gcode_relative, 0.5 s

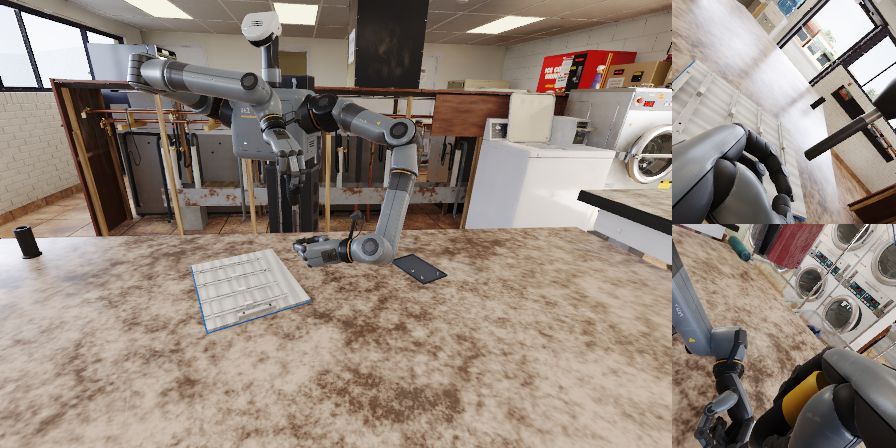R 415 219 1035, 1 5 -100, 69 72 4, 27, tips 17 27 123, 26 70 125, 6 70 124, -14 42 56. L 397 241 856, -70 -70 -15, -71 66 23, 0, tips 17 -39 107, 24 -51 108, 6 -44 70, -13 -40 62. Base. Camera 1150 526 1245, -90 -23 -38, -26 97 2

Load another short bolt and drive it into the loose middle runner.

T1 G91 G1 X-2.8 Y-0.8 Z-9.9 A0.0 B0.0 C0.0 S11.3
T2 G91 G1 X11.2 Y-21.2 Z3.1 A3.7 B17.3 C16.3 S0.0
